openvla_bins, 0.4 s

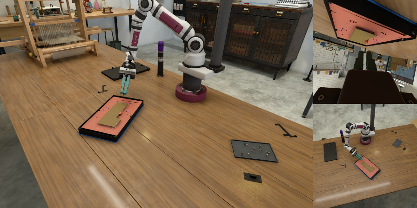R -159 -60 972, -8 84 -53, 99 14 7, 6. Camera 538, 1 -86 -52

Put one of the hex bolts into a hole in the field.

111 127 172 113 185 134 1
